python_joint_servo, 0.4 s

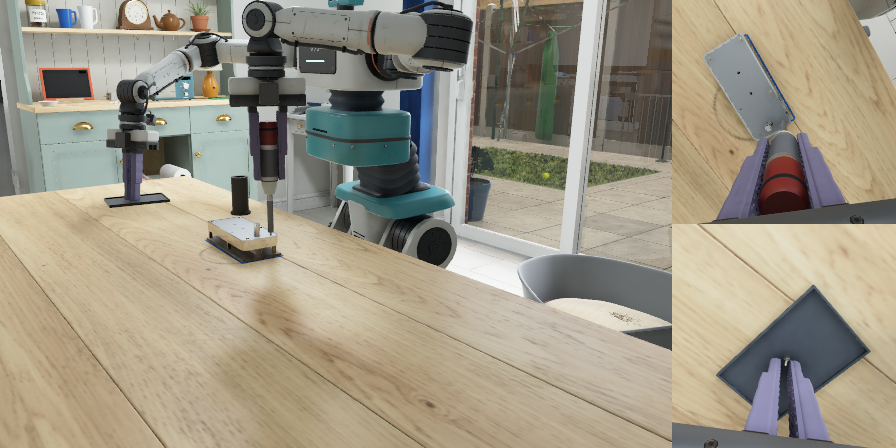R joints 95 45 -115 85 -84 62 -2, 540 -269 776, 10 9 -99, -64 77 0, 10. L joints 97 70 -88 119 -84 96 -56, 383 314 917, 0 -1 -100, -97 26 0, 31. Torso joints 301. Base. Camera 763 1348 1112, -43 -87 -26, -90 44 0
right.servo_j([1.659, 0.793, -2.003, 1.489, -1.469, 1.079, -0.032])
right.gripper.move(0.010)
left.servo_j([1.695, 1.226, -1.542, 2.071, -1.463, 1.674, -0.983])
left.gripper.move(0.031)
torso.move(0.301)
base.move(0.000, 0.000, 0.000)

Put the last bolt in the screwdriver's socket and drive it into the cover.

right.servo_j([1.655, 0.791, -2.004, 1.487, -1.470, 1.075, -0.032])
right.gripper.move(0.000)
left.servo_j([1.696, 1.223, -1.542, 2.069, -1.461, 1.677, -0.982])
left.gripper.move(0.000)
